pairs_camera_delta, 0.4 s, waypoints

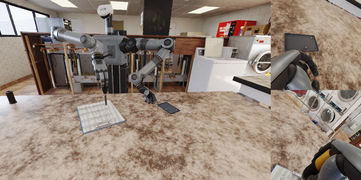R -178 -40 715, 1 93 36, 33 33 -88, 27, tips 17 27 123, 26 70 125, 6 69 124, -14 42 56. L 102 94 845, 5 83 -56, -81 -30 -51, 1, tips 17 -34 107, 25 -59 109, 6 -44 75, -13 -40 67. Base. Camera 1245, 2 -92 -38

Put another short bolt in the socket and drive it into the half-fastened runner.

R: position x=-37 y=+13 z=-6 grip=-15 thumb thumb_x=+4 thumb_y=+33 thumb_z=-13 index index_x=+0 index_y=-17 index_z=-5 middle middle_x=-1 middle_y=-16 middle_z=-7 ring ring_x=+0 ring_y=+0 ring_z=+0 | L: position x=+40 y=+2 z=+8 rotation rx=+9.6 ry=-27.0 rz=-6.6 grip=-1 thumb thumb_x=+0 thumb_y=+0 thumb_z=+0 index index_x=+0 index_y=+0 index_z=+0 middle middle_x=+0 middle_y=+0 middle_z=+0 ring ring_x=+0 ring_y=+0 ring_z=+0
